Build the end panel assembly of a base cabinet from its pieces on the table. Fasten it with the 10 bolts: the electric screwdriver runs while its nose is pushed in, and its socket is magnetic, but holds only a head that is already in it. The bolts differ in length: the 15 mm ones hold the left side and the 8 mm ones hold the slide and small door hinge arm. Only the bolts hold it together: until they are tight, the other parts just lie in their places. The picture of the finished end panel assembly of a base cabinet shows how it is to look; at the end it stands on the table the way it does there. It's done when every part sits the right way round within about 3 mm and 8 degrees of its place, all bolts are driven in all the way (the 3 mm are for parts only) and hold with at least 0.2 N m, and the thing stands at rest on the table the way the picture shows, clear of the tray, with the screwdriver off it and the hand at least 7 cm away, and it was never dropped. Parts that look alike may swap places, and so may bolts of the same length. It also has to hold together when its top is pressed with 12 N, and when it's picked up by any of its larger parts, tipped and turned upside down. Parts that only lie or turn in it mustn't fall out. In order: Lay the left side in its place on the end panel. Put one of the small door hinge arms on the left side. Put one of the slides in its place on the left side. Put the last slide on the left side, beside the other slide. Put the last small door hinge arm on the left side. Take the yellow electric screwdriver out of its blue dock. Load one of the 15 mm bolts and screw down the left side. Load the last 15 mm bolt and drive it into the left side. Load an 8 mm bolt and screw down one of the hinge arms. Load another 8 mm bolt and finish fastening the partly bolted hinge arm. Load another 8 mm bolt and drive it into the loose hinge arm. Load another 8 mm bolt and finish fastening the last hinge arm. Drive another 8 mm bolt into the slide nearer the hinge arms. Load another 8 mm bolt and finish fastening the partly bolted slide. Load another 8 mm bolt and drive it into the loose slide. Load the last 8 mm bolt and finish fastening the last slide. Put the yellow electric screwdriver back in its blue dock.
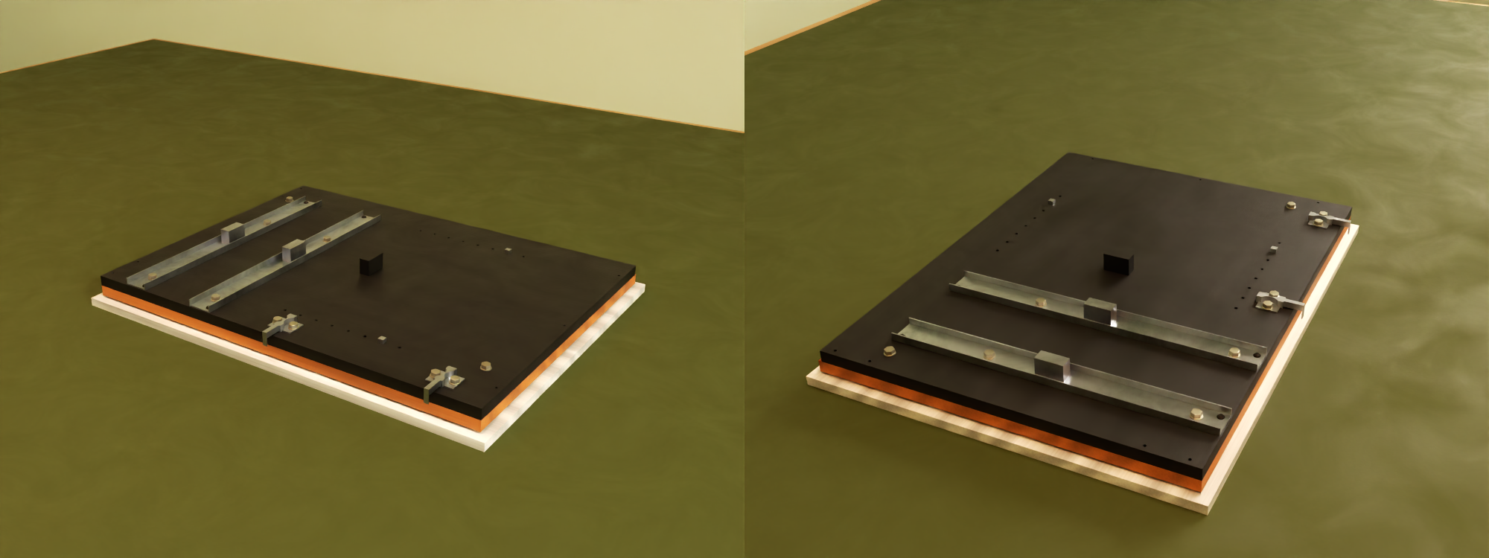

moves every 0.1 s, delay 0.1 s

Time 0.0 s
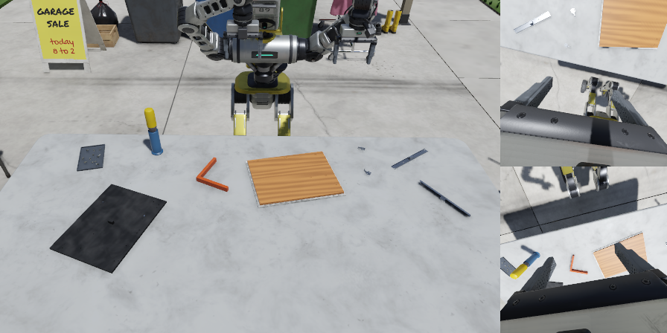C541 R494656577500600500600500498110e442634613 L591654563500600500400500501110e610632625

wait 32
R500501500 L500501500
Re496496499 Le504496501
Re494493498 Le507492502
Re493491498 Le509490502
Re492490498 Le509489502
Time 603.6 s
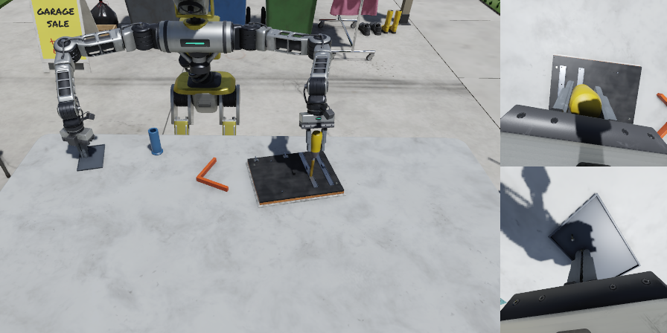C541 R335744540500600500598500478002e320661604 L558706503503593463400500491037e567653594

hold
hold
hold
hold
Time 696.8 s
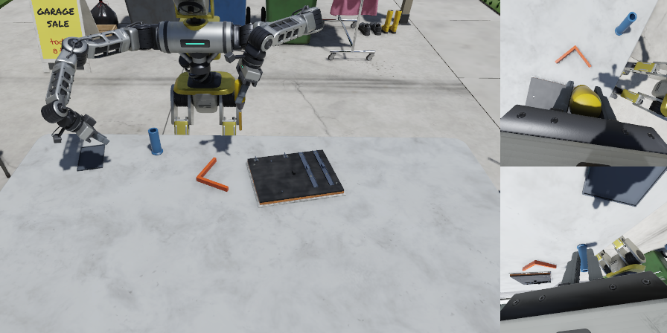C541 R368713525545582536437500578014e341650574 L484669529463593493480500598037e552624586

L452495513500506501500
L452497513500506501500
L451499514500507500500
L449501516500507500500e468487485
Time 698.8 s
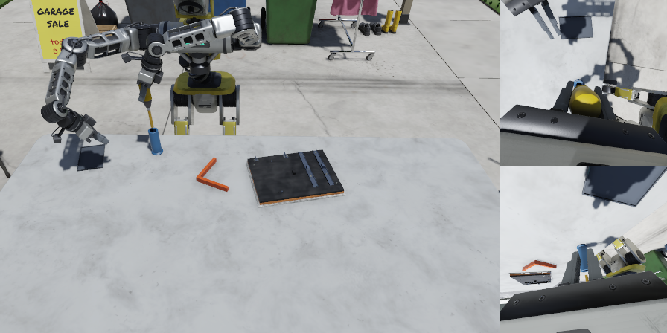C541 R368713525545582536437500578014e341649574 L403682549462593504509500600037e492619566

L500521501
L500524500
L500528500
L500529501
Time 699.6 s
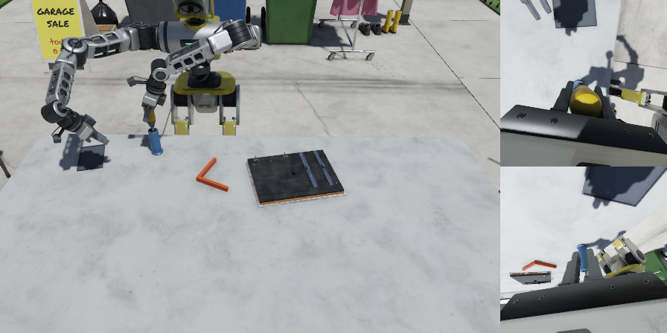C541 R368713525545582536437500578014e341649574 L403705549462593504510500599037e489628562

L500510500
L500508500
L500505499
hold
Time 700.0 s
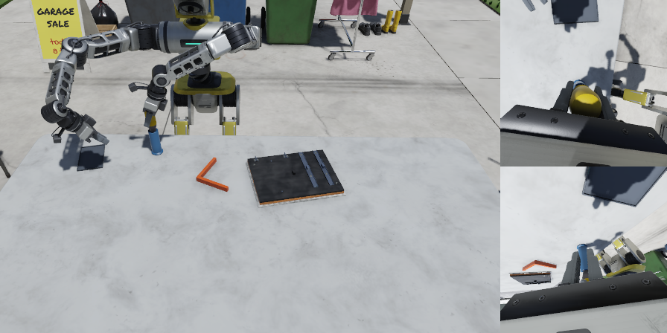C541 R368713525545582536437500578014e341649574 L403710549463593504510500599037e488630561

L500500500
hold
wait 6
L500499500500500500519
hold
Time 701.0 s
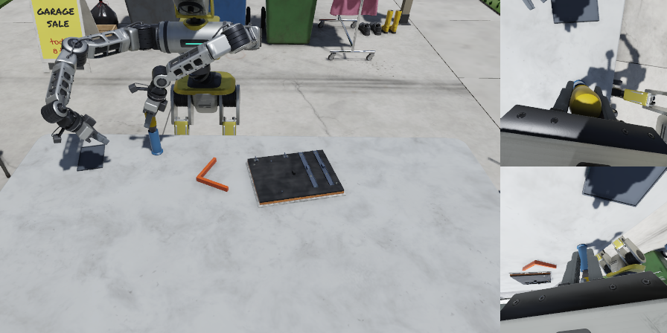C541 R368713525545582536437500578014e341649574 L403710549463593504510500599038e488631561

hold
L500501500
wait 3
L501497500
L503493500
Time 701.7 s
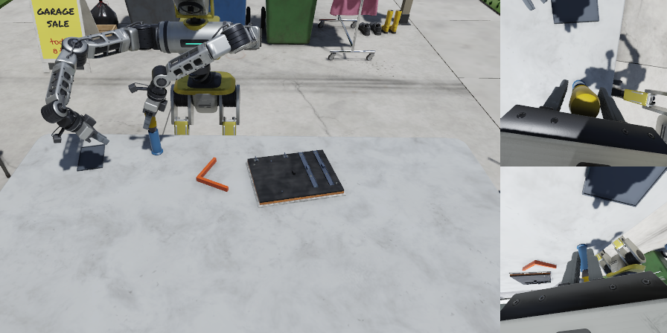C541 R368713525545582536437500578014e341649574 L403710549462593504510500599056e488631561

L506485499
L510476499
L513469498
L514465498
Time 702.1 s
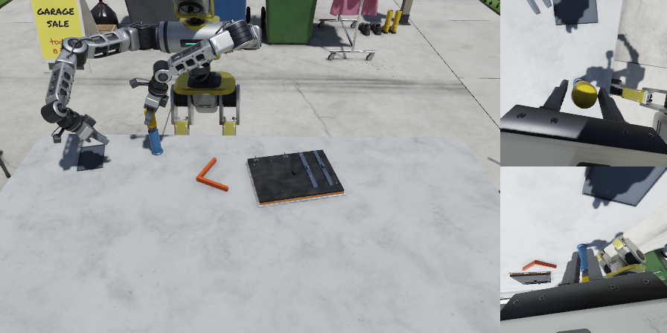C541 R368713525545582536437500578014e341649574 L405704549462593504510500599056e492627562

L513465499
L512466499
L510475499
L507486500
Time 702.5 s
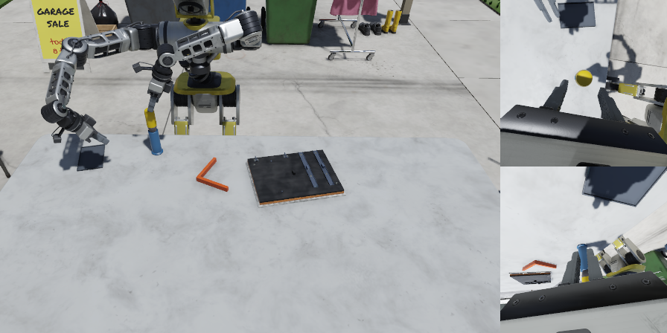C541 R368713525545582536437500578014e341649574 L411688548462593504510500599056e499620565

L503494500
hold
L500500500
hold
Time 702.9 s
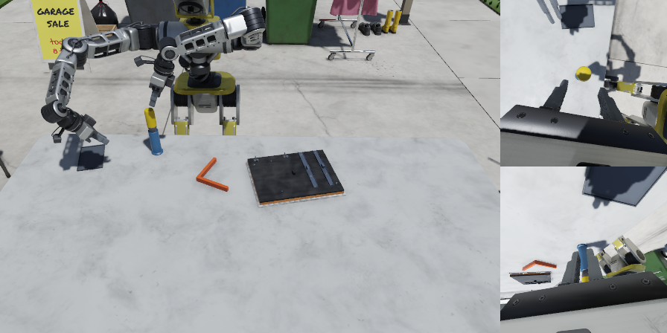C541 R368713525545582536437500578014e341649574 L413684548462593504510500599056e501619565

hold
L500500500
hold
hold
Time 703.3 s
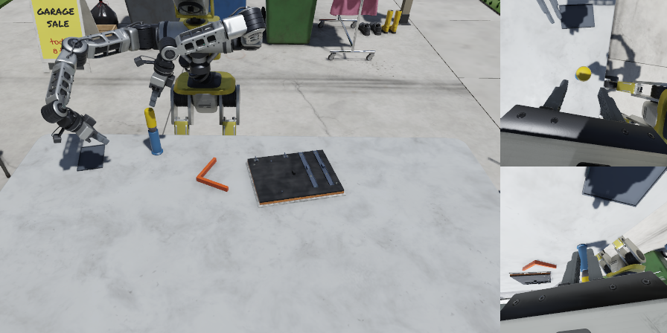C541 R368713525545582536437500578014e341649574 L413684548463593504510500599056e501619565

hold
hold
hold
hold
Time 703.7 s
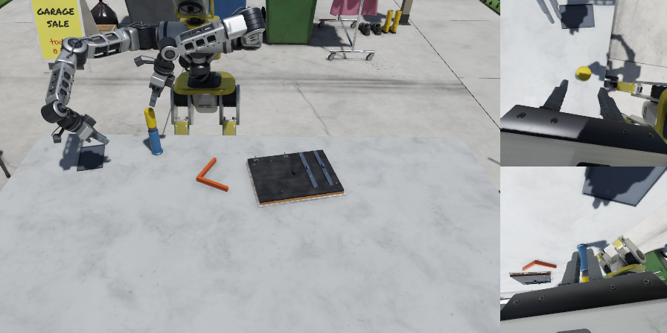C541 R368713525545582536437500578014e341649574 L413684548463593504510500599056e501619565

done
